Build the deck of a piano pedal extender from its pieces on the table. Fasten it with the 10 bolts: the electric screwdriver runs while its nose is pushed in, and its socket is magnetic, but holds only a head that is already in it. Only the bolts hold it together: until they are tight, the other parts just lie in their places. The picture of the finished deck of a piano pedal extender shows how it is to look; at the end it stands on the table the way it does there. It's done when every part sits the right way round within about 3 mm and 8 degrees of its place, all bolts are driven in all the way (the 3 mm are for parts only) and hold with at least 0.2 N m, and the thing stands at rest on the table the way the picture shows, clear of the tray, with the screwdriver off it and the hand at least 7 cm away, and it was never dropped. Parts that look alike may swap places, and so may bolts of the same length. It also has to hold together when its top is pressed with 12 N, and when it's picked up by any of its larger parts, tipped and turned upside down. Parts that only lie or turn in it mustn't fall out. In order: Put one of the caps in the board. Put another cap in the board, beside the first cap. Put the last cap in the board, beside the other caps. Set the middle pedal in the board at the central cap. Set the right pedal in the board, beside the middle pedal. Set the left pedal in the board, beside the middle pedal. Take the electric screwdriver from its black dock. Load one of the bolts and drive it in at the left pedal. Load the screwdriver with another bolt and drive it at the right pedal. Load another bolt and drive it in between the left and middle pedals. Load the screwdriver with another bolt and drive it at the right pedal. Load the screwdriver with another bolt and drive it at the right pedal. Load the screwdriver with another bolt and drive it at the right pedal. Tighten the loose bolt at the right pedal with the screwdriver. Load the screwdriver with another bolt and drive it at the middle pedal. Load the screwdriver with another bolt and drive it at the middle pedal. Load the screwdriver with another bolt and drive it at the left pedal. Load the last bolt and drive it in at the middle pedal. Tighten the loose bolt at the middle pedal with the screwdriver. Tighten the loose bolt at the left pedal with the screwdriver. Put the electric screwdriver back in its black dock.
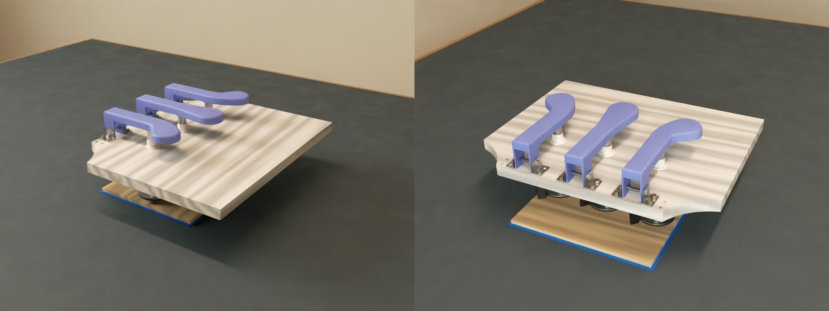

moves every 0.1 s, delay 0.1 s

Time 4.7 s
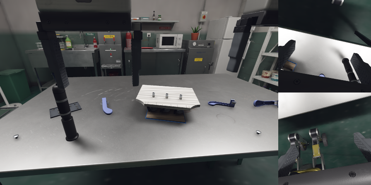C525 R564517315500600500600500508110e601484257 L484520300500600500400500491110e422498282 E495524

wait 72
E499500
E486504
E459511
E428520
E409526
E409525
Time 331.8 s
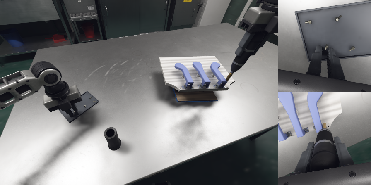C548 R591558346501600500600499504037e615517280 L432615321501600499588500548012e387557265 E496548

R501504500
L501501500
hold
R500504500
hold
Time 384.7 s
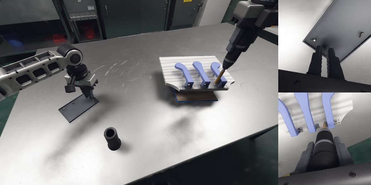C548 R581554345500600499600500505037e613516283 L443612342500600502403500524011e401553283 E496548

R501501500 L499507498
L500505500
R500500501 L500502500500500500489
R500501500
R500501500
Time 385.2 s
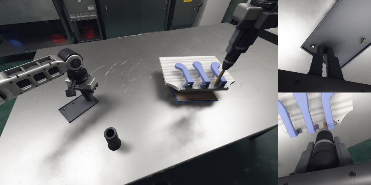C548 R581556345500600499600500504037e613516283 L443615341500600501403500523006e400554282 E496548

R500500500 L500500500
hold
L498499498
L496498495
L495499493
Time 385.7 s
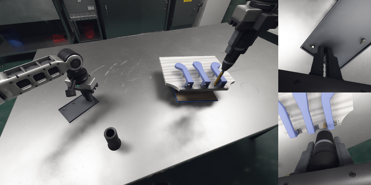C548 R581556345500600499600500505037e613517283 L442615340500600501403499523006e400554281 E496548

L495501492
L496502494
L498501498500500500514
L500500500500500500506
hold
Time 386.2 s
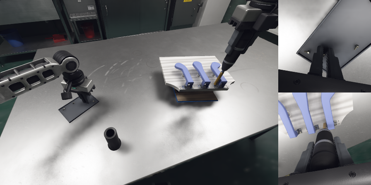C548 R581556345500600499600500505037e613517283 L440615338500600502403499523020e397554279 E496548

hold
hold
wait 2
L501500503
L502499507
L502499509
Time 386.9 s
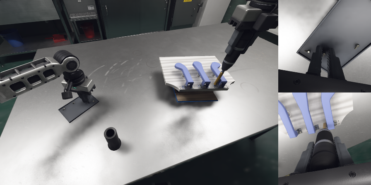C548 R581556345500600499600500505037e613517283 L441615338500600502403499523012e398554279 E496548

L501498509
L501499506
L501499503
hold
hold
hold
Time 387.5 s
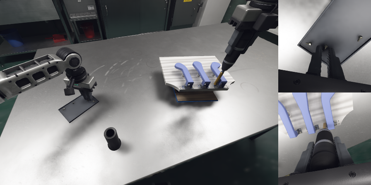C548 R581556345500600499600500505037e613517283 L441614342500600502403499523012e400554282 E496548

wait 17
R500500500
R500503499 L500501500
R500504499 L501502500
R500503500 L501502500
R500504500 L501502500
hold
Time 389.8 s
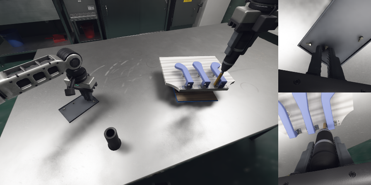C548 R581557345500600500600500505037e613517283 L442615342500600502403499523012e400554282 E496548

R499504500
R500504500
hold
R501503500
hold
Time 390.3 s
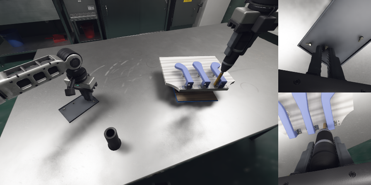C548 R581557345501600500600499505037e613517283 L442615342500600502403499523012e401554282 E496548

R501504500
hold
hold
R501504500
hold
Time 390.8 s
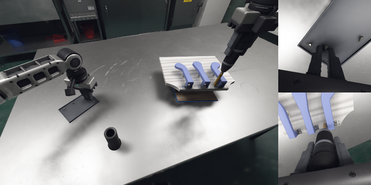C548 R581558345500600500600500505037e613517282 L442615342500600502403499523012e401554282 E496548

R501505500
Re500498499
hold
R500504500
hold
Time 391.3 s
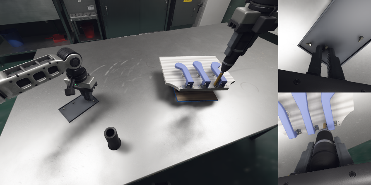C548 R581557345500600500600500505037e613516282 L442614342500600502403499523012e401554282 E496548

hold
hold
R501504500
hold
hold
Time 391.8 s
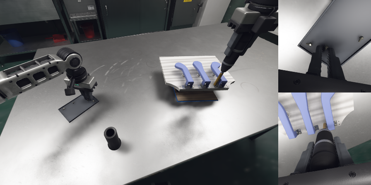C548 R581558345500600500600500505037e613516282 L442614342500600502403499523012e400554282 E496548

hold
hold
hold
hold
hold
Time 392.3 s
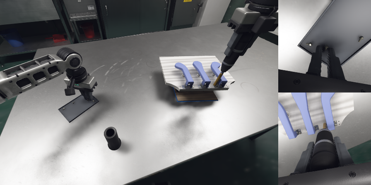C548 R581558345500600500600500505037e613516282 L442614342500600502403499523012e400554282 E496548

hold
hold
hold
hold
hold
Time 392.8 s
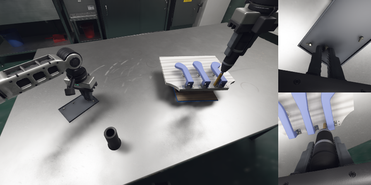C548 R581558345500600500600500505037e613516282 L442614342500600502403499523012e400554282 E496548

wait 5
R501501500
R501497500
R501496500 L500501500500500500488
hold
R500496500
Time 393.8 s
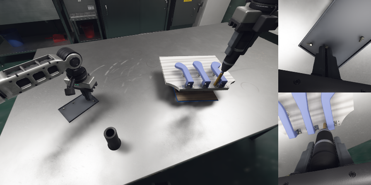C548 R581557345500600499600500505037e613516282 L442614341500600501403500523001e400554282 E496548

hold
R500498500
R500501499
R500503499
R500504500
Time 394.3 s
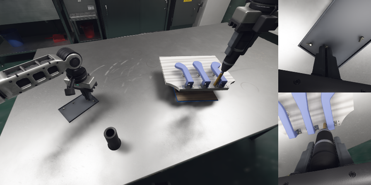C548 R581557345500600500600500505037e613516282 L442614342500600502403500523001e400554282 E496548

R500505500
hold
hold
R500503500
hold
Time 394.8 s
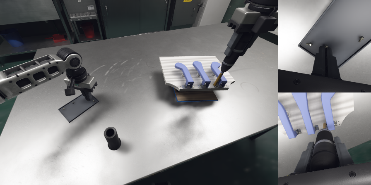C548 R581558345500600500600500505037e613516282 L442614342500600502403500523001e400554282 E496548

hold
hold
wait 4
R499502499500500499500
R497499497502500497500
R493497494505500494500
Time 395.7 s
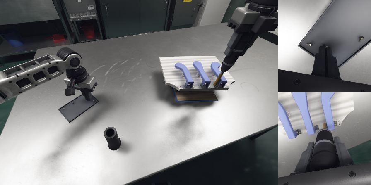C548 R581558345501600500600499505037e613516282 L442614342500600502403500523001e400554282 E496548

R488499490508500490500
R485500486511500487500
R484501484512500486500
R485502485512501487500
R487502487510501489500
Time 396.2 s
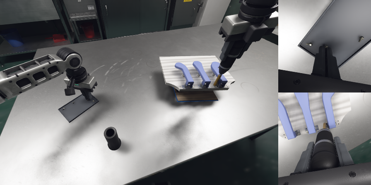C548 R575558339518597516598481503037e615516280 L442614342500600502403500523001e400554282 E496548

R490499490508500491500
R494490494503500496500
R499484499498500501500
R506487504494500506500e501494497
R512491508491500510500
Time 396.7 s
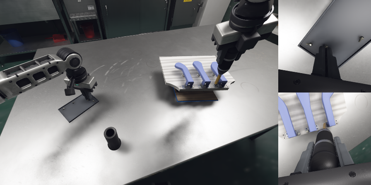C548 R570556335528593525596471501037e614514280 L442614342500600502403500523001e400554282 E496548

R519492513487500514500
R521494516485500516500
R518495513488500514500
R512496508492500509500
R506497504496500504500
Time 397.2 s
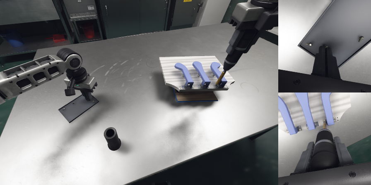C548 R579553341505600503600495504037e614515280 L442615342500600501403499523001e400554282 E496548

hold
hold
hold
hold
hold
R500499500500500501500
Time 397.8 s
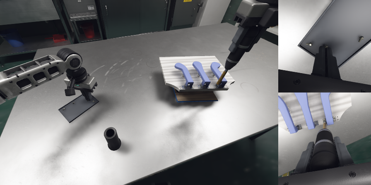C548 R581553342501600500600499504037e614515281 L442615342500600502403499523001e400554282 E496548

hold
hold
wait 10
R500501500
R500504501
R500505501
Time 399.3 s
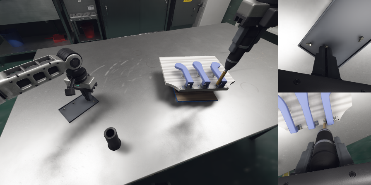C548 R581553342500600500600500504037e614515281 L442615342500600502403499523001e400554282 E496548

R500504500
R500503500
R500503500
R500503500
R500504500
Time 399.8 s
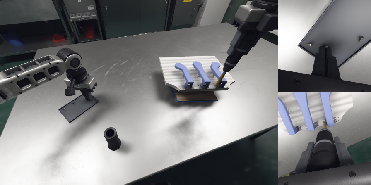C548 R581556342500600500600500504037e615516280 L442615342500600502403499523001e400554282 E496548

R500504500
R499503500
R499502500
R500503500
R500504500
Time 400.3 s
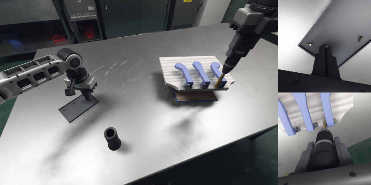C548 R581557342501600500600499504037e615517281 L442615342500600502403499523001e400554282 E496548

R500504500
R500504500
R500504500
R500504500
hold
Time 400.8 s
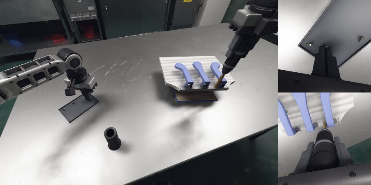C548 R581558342501600500600499505037e615517280 L442615342500600502403500523001e400554282 E496548

hold
hold
hold
hold
hold
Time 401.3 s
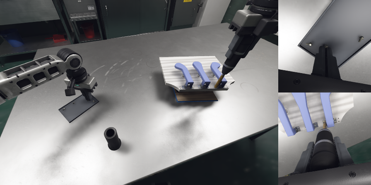C548 R581558342501600500600499504037e615517280 L442615342500600502403500523001e400554282 E496548

hold
hold
hold
hold
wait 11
R499502499501500500500 L500497500
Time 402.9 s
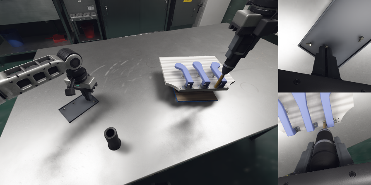C548 R581558342501600500600499505037e615517280 L442615342500600502403500523001e400554282 E496548

R498499495503500498500 L501490500500499499500
R495498489507500496500 L506485499500496496500
R492500483512500494500 L513486498499490492500
R490501480515500492500 L520488497498483487500
R489502479515501492500 L526490497497477483500e496504495
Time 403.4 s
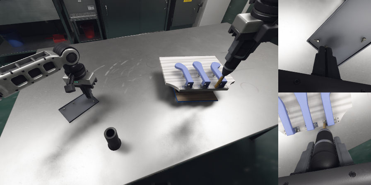C548 R578558337508599514600491504037e618518276 L445609341508600501401508513001e399553281 E496548

R490503481514501493500 L530490497496474480500
R492502483512500494500 L533490497494473479500
R494497488508499496500 L534490497492473479500
R496487493502500499500e499493499 L534490497490474479500
R499478500496501502500 L533489496488475478500
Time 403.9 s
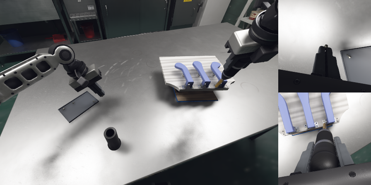C548 R574558329519592535598480501037e623520269 L462604339542591503416540464001e398557278 E496548

R502469508490500504500 L532488496486476478500
R501465512487499506500 L532487496484478478500
R496465513487500507500 L532487496483479478500
R487472511489500506500 L531487496481480478500
R474483507493500504500e481484521 L531487496479482478500
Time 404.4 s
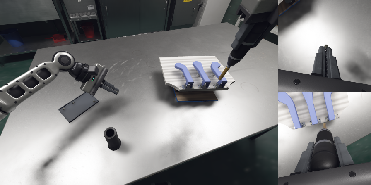C548 R573542333509598516599490503037e617513275 L479597337573568505459549423001e400565275 E496548

R461493503496500502500 L530487496478484478500
R451500502497500502500 L531486496477485478500
R446502502497500502500 L530486496477487478500e510517495
R445500502498500501500e466489525 L528487496477490479500
R445499502498500501500 L523489497480492482500
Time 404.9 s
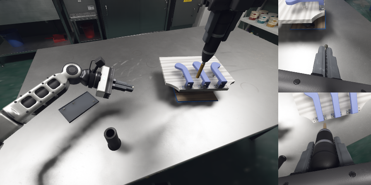C548 R550540335505600508600494504037e605507288 L496590335593536506499520402001e405574272 E496548

R443499502497500502500 L517491498485494487500
R443500502497500502500e458491521 L510495499491497492500
R444499502497500502500 L504498500
R445499503498500502500
R447501503498500502500 L500500499500500500500
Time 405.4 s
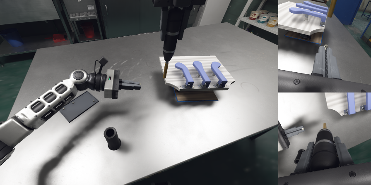C548 R520540336503600502600497504037e583502300 L502587335598521507507500400001e409579270 E496548

R454503502498500501500
R466502501499500501500e470498505
R479500501499500501500
hold
R498498500
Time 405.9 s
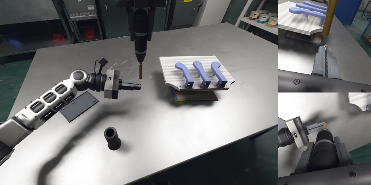C548 R501541337501600499600499504037e564501304 L502587335598521507507500400001e409579270 E496548

R501498500
hold
hold
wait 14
R500501498
R501506495
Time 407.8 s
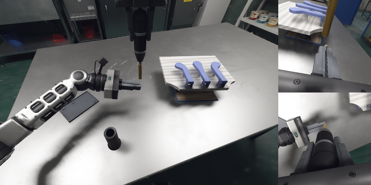C548 R501541337501600499600499504037e564501304 L502587335598521507507500400001e409579270 E496548

R502509494
R502508496
R500505499 L500499500
R500504500
R500504500
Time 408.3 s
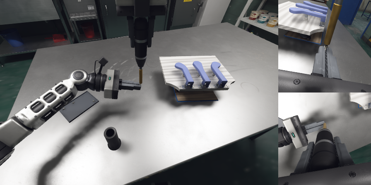C548 R502546336501600499600499504037e566503305 L502586335598521507507500400001e409579270 E496548

R500505499
R500507499
R499508500
R500507500
R500506500
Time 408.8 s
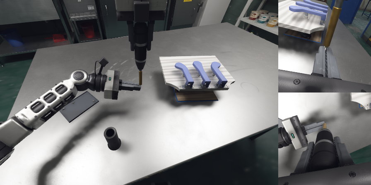C548 R501548335501600499600499504037e566504305 L502587335597522507507499400001e409579270 E496548

hold
hold
R500502500
R500498500
R500496500
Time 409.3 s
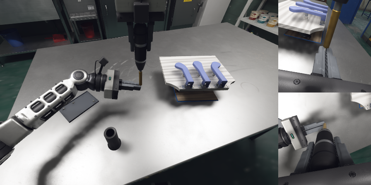C548 R502548335501600499600499504037e566504305 L502587335597522507507500400002e409579270 E496548

R500498499
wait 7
R500500500
hold
hold
hold
